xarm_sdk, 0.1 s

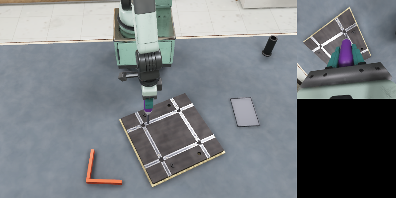R 371 2 181, 0 0 -100, -100 -4 0, 34. Camera 1001 -31 1071, -58 3 -81, 5 100 0
arm.set_servo_cartesian([370.7, 1.7, 180.7, 179.8, -0.1, -87.7])
arm.set_gripper_position(309)

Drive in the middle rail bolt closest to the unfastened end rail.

arm.set_servo_cartesian([370.3, 1.7, 177.2, 180.0, -0.1, -87.8])
arm.set_gripper_position(222)
